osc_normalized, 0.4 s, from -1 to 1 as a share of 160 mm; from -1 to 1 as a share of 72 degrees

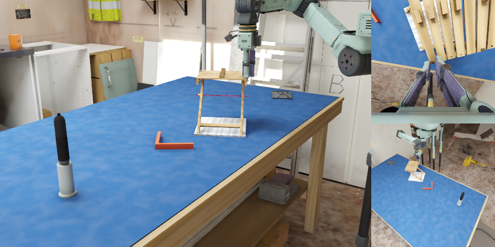R 563 210 228, -3 -1 -100, 19 -98 0, 12. Base. Camera -122 1554 529, 56 -77 -32, -81 -58 -1

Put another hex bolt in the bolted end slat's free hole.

[0.008, -0.058, 0.094, 0.000, 0.000, 0.008, 0.75, 0.000, 0.000, 0.000]
